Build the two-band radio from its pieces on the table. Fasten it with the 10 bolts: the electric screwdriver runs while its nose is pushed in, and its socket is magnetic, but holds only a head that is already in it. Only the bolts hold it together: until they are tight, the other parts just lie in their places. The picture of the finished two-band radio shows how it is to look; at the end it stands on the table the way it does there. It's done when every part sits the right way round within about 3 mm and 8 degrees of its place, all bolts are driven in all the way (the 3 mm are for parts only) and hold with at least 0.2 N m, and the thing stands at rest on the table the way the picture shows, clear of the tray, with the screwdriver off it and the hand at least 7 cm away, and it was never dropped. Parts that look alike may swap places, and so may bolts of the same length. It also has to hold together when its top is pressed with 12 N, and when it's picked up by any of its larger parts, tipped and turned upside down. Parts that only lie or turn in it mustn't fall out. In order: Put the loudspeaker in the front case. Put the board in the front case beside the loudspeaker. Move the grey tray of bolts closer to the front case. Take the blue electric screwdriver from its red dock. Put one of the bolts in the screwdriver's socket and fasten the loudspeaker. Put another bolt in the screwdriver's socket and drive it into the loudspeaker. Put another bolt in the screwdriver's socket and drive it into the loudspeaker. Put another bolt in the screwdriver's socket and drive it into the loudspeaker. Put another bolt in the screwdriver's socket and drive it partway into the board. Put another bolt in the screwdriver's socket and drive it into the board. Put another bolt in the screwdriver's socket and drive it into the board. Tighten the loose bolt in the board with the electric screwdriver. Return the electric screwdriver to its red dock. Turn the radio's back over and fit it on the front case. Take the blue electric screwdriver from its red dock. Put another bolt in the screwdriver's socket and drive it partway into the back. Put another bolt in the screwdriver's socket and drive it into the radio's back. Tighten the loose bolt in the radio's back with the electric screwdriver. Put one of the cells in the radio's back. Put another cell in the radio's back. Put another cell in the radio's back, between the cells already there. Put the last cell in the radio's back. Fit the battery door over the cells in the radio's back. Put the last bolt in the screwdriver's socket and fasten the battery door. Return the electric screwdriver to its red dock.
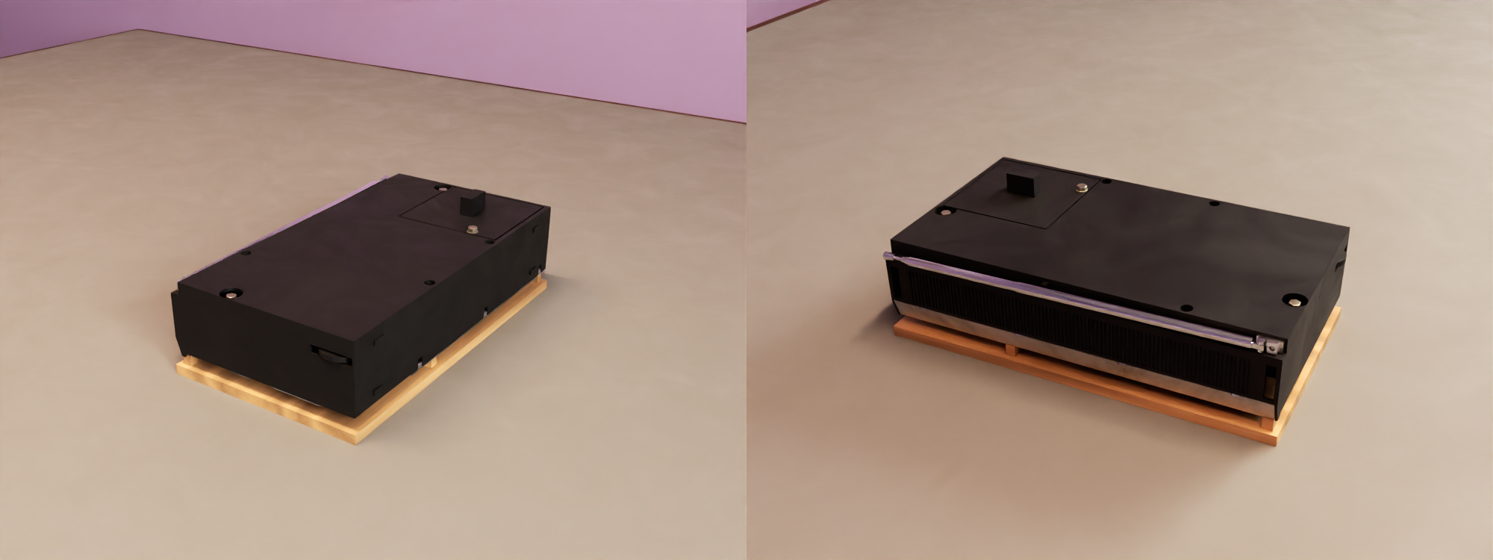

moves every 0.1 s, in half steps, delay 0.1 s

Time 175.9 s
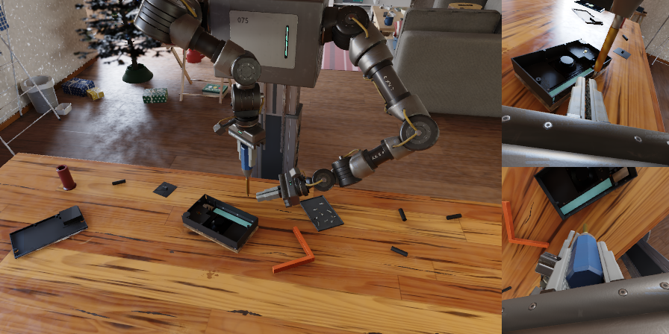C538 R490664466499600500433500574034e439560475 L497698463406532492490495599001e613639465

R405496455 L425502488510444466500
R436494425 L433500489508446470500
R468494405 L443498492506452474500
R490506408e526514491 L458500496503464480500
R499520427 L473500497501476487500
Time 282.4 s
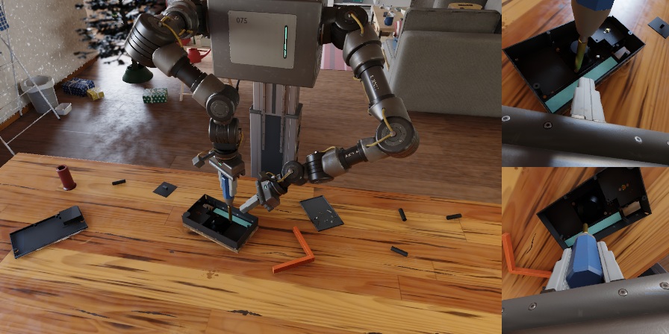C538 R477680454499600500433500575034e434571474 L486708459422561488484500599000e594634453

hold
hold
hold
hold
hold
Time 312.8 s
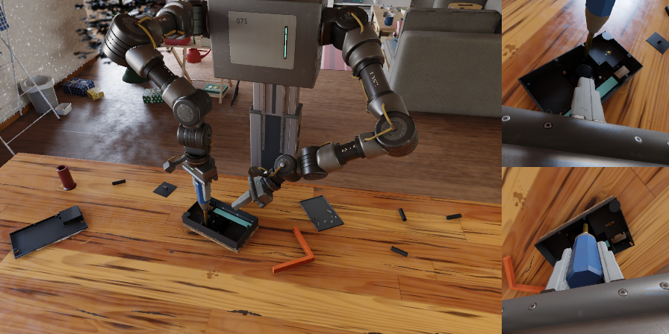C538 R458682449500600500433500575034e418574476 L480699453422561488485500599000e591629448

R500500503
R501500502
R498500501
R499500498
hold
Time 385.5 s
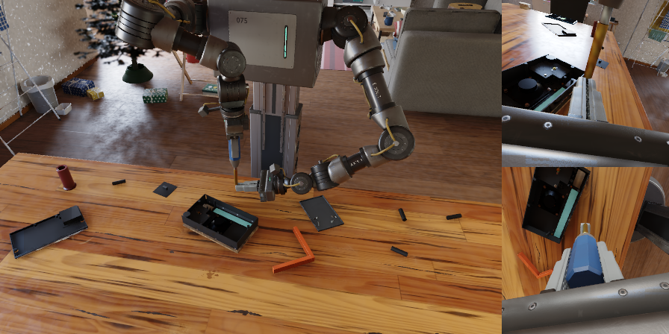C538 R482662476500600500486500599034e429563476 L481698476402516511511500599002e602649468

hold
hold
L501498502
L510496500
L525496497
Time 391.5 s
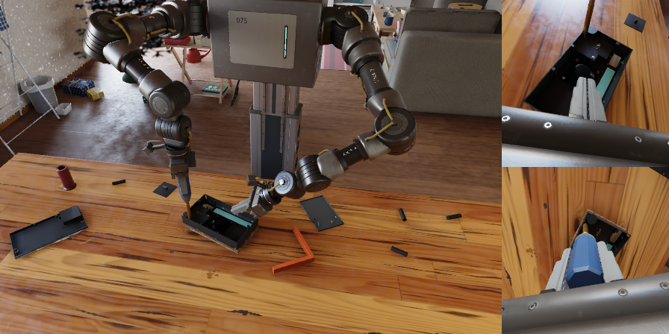C538 R444678453500600500486500599034e403574483 L480699449423561516520500598001e588625446

hold
R502498499
R502496503
R501498504
R498498501
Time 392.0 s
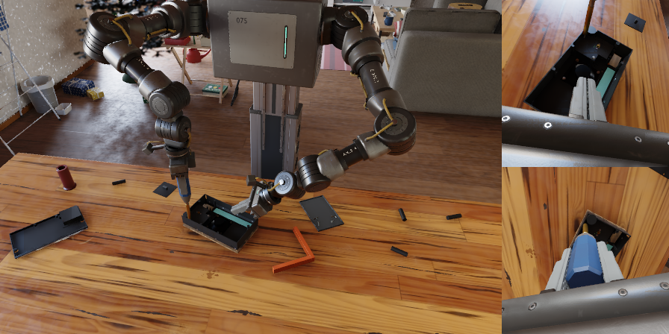C538 R444679453500600500486500599034e403574483 L480699449423561516520500598001e588625446

hold
R498498497
R500498497
R503498500
hold
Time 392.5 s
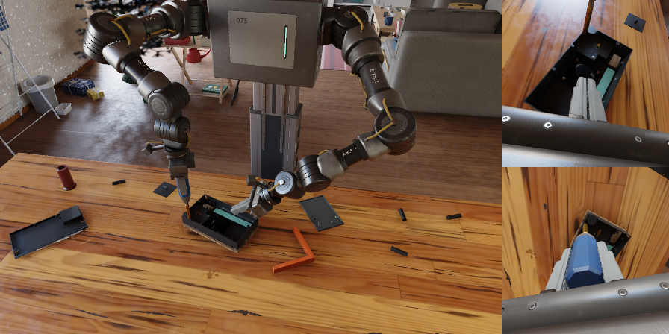C538 R443679453500600501486499599034e403575483 L480699449423562516520500598001e588625446

R500498503
R498498501
R499498498
R502498499
R503498500
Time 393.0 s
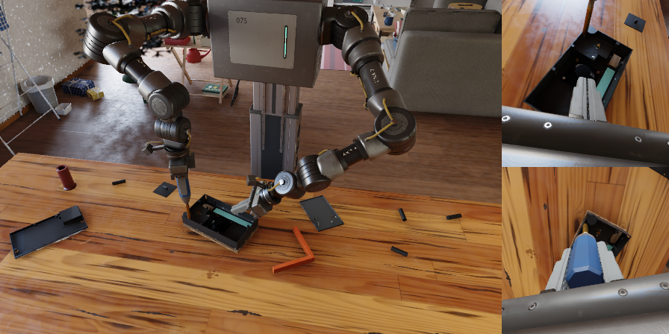C538 R443679453500600501486499599034e403575483 L480699449423562516520500598001e588625446

hold
hold
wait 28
R500500500
R500508500
R500514500
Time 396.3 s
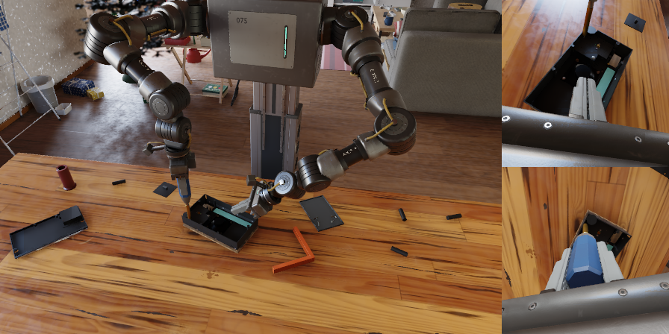C538 R444679453500600500486500599034e403575482 L480699449423561516520500598001e588625446

R500514500
R500512500
hold
hold
hold
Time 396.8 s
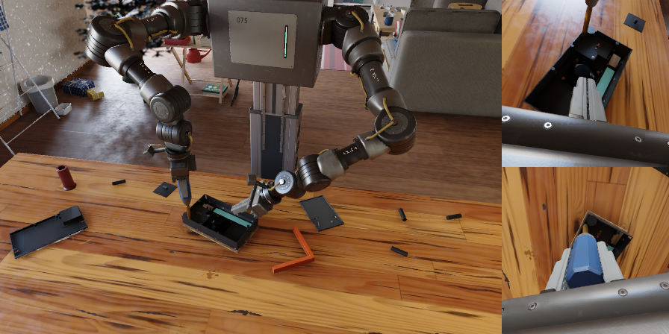C538 R444681453500600501486499599034e403577482 L480699449423561516520500598001e588625446

R500508500
hold
hold
R498508501
hold
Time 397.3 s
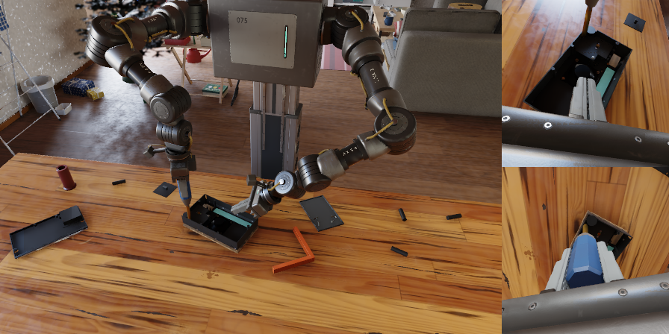C538 R444681453500600501486499599034e403577482 L480699449423561516520500598001e588625446

R498510501
hold
hold
R500510500
hold
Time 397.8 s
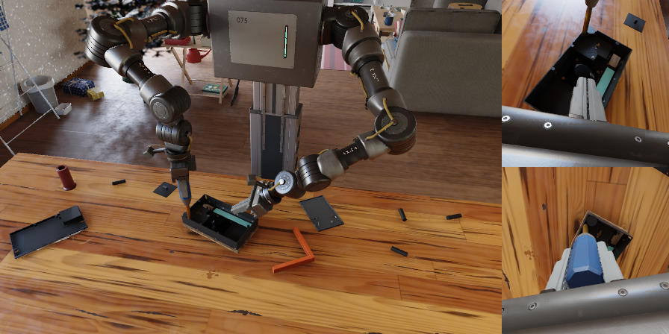C538 R444681453500600500486500599034e403577482 L480699449423561516520500598001e588625446

hold
hold
hold
hold
hold
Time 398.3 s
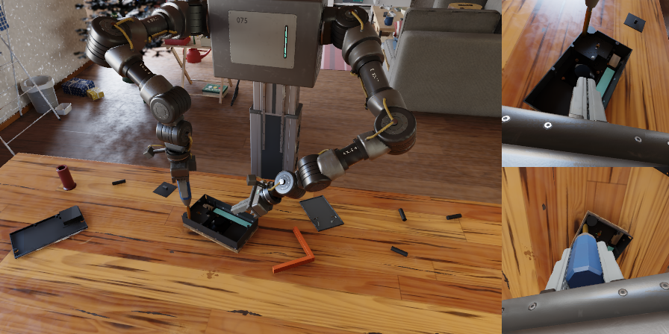C538 R444682453500600501486499599034e403577482 L480699449423561516520500598001e588625446

hold
hold
hold
R498508501
hold
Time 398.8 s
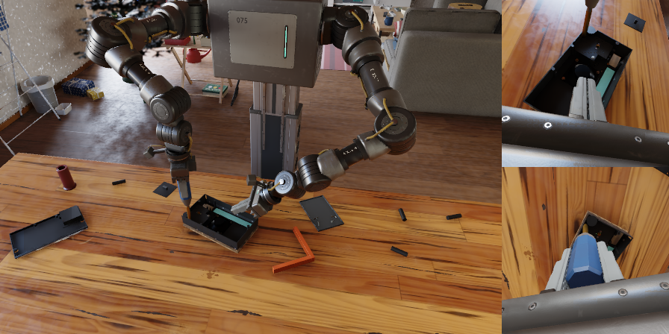C538 R444682453500600501486499599034e403577482 L480699449423561516520500598001e588625446

R497508500 L497502500
L490508500
R500508500 L478516504
R500510500 L465524506
L457530509
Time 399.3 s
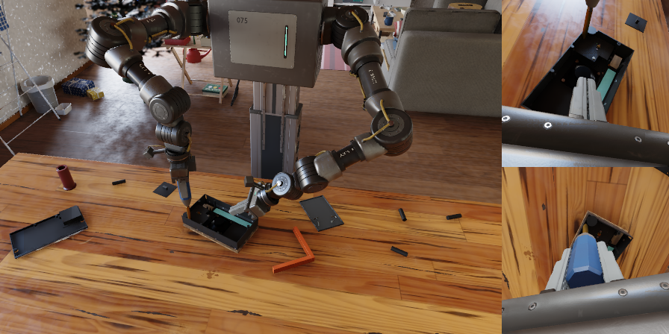C538 R444682453500600501486499599034e403577482 L477701450423561516520500598001e586626446

L458532506
L462532505499498498500
L475526503
L487518502
L496514501
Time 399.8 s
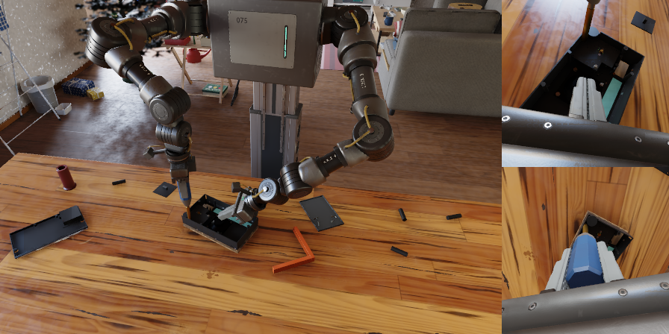C538 R444682453500600501486499599034e403578482 L469708451423562515519500598001e576632448

L497512500
R498510501 L499512498
L499512498
L499510498
L499508498
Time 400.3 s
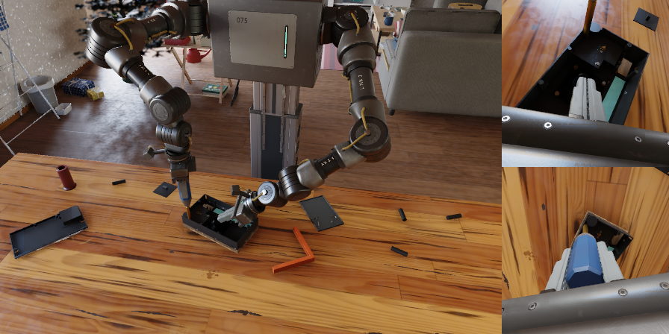C538 R444682453500600500486500599034e403578482 L468711452423562515519500598001e575634449

R500510500
hold
hold
hold
hold
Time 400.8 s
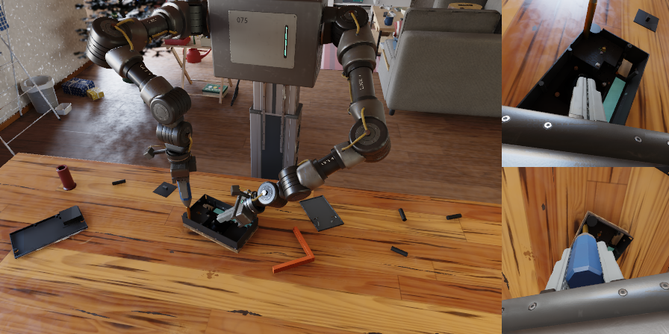C538 R444682453500600500486500599034e403578482 L468711452422561515519500598001e575634449

hold
hold
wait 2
R497506500
R499498498
R499488498
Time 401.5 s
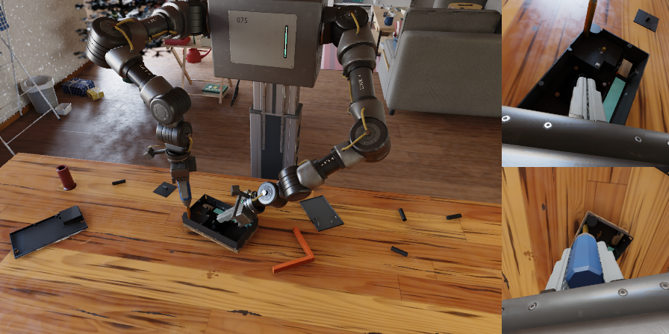C538 R444682453500600500486500599034e403578482 L468711452422561515519500598001e575634449

R499480498
R500472500
R500460500
R500466500
R500480500
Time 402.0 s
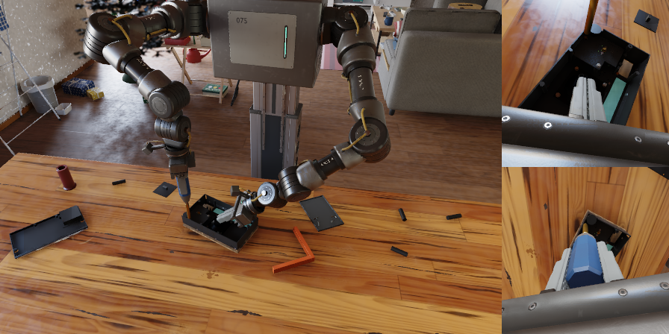C538 R444677453500600500486500599034e402574483 L468711451422561515519500598001e575634449

hold
R499498498
hold
hold
hold
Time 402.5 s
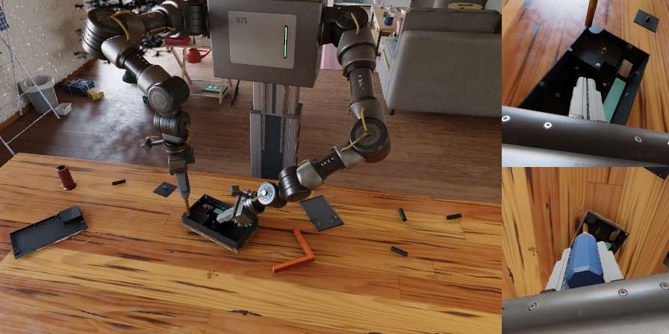C538 R443675453500600500486500599034e402572483 L468711451422561515519500598001e575634449

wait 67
R500496500 L504506499
R500486500 L509496499
R502472496e506474501 L515478497
R508450487500502500500 L529448496
R517436475500508500500 L548430498502500499500
R531438460500528500500 L578440502505496494500
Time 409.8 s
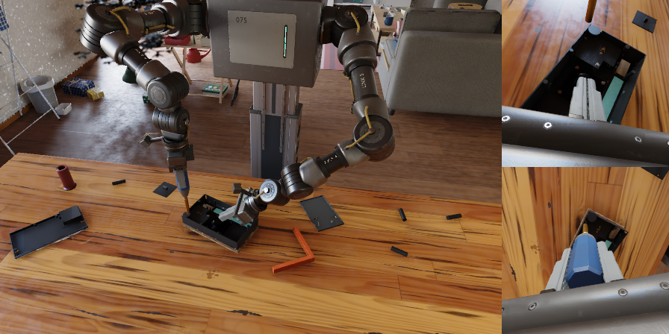C538 R444670452500600501487499599034e403568484 L471706451423562515519500598001e578630448

R541454448500548500500 L599462507509492486500
R544468438500560500500 L616488507516482471500
R542476435500562500500 L623506509522470459500
R536478441498558501500 L624514511525462452500
R532480449498550501500 L624514514525458450508e538454495
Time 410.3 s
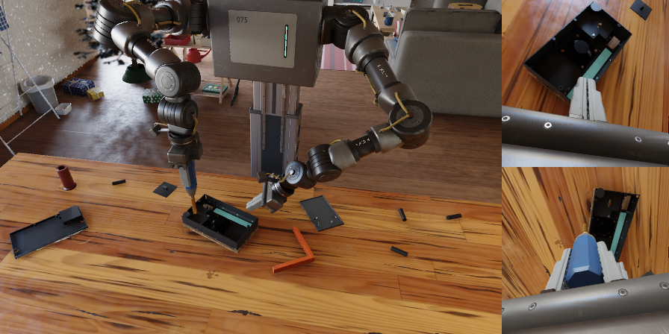C538 R453659439500600501525499597034e414565479 L495698452433573513506488599001e598619446

R524486465498536501500e543502488 L621510511521456448500
R516492478500522500500 L623508509517452448510
R507494490500510500500 L624508511512450449500
L627510514511448450500
L627508512506448451500
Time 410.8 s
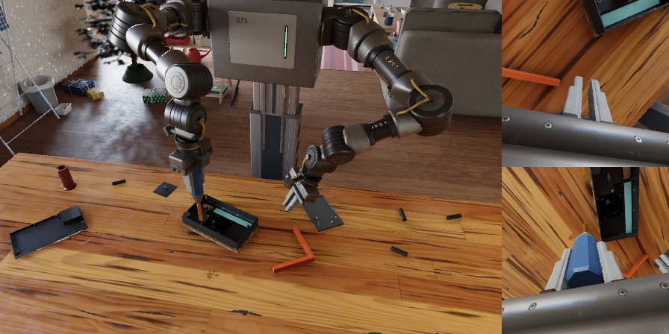C538 R458657430500600501552500586034e424566476 L526701454465593506460479589011e606609446

L625510513502450452500e498476494
L620514512499458461500
L605524512497468472500
L579540510498482484500
L549550506
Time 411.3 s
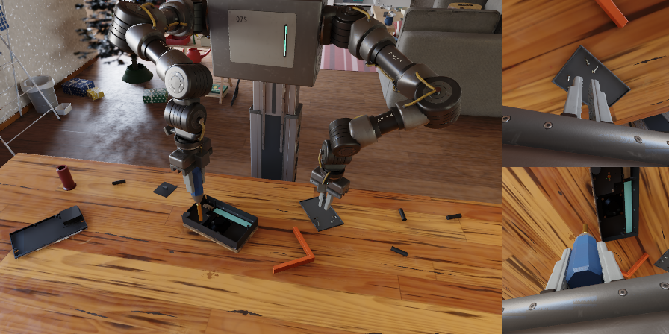C538 R458657430500600501552500586034e424566476 L557705457498600500424498565011e612606448

L524548502
L510538503
L501520502
hold
hold
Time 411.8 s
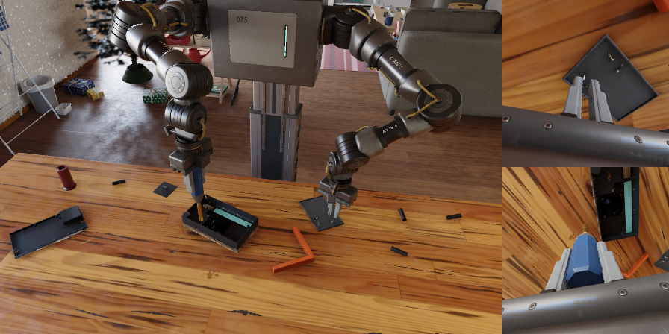C538 R458657430500600501552500586034e424566476 L562714458500600500423500564011e613611450

hold
hold
hold
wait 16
L501508502
L501520502
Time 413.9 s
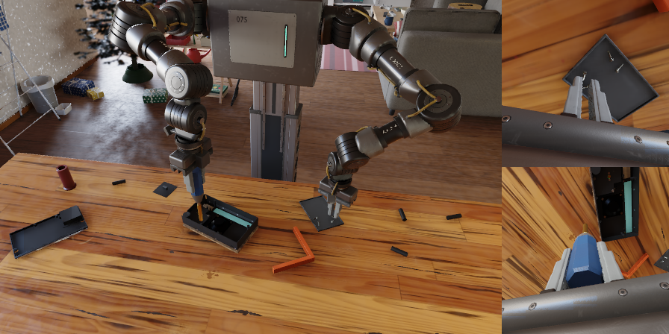C538 R458657430500600501552500586034e424566476 L562714458500600500423500564011e613611450

L501532502
L500534500e489518498
L500528500
L499516498
L500506500
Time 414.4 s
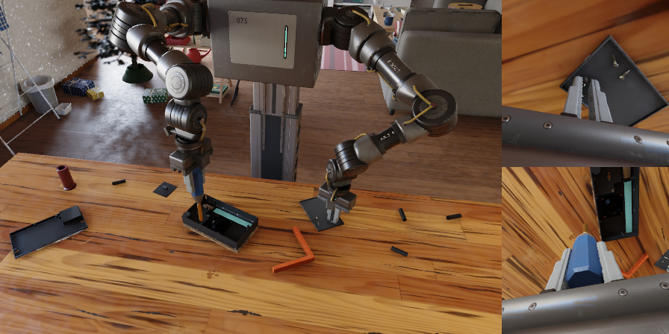C538 R458657430499600501552500586034e424567476 L562721458500600500423500564011e612615450

L501504502
L501502502
hold
L500500500500500500496
hold
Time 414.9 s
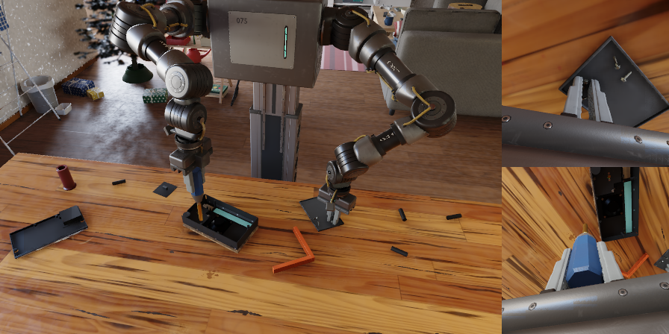C538 R458657430500600501552500586034e424567476 L562722458500600500423500564011e612615450

L500500500500500500497
hold
hold
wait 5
L498498501
L497494502
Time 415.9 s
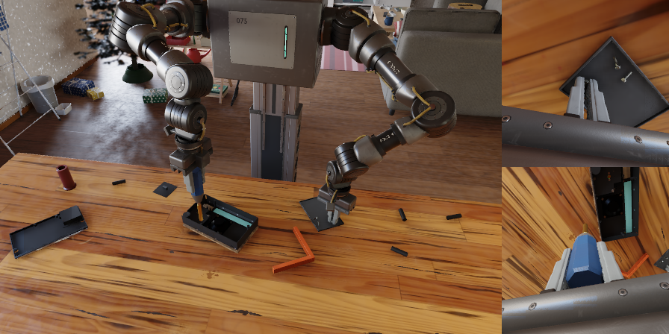C538 R458657430500600501552500586034e424567476 L562722458500600500423500564006e612615450

L488492504
L476494505
L474500504
L484504505
L494506502500500500505
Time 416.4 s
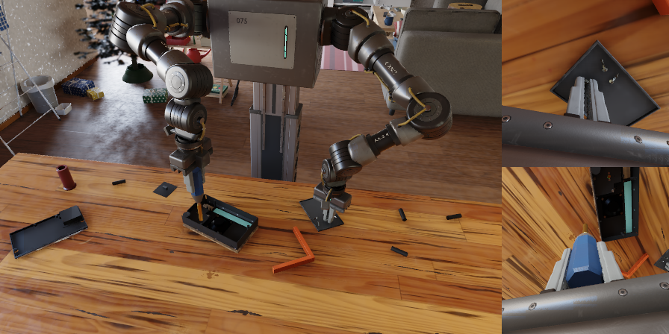C538 R458657430500600501552500586034e424567476 L558721459500600500423500564006e609616449

hold
hold
hold
hold
hold
